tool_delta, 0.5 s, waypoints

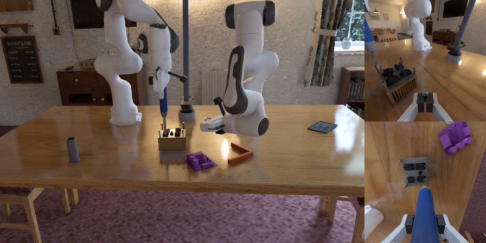R -96 323 1259, 0 100 1, -11 1 -99, 33. L 103 455 1275, -68 14 72, 73 0 68, 3. Camera 585, -1 34 94, 100 4 0

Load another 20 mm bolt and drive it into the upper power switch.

R499499503499500499467 L499496506501500500497
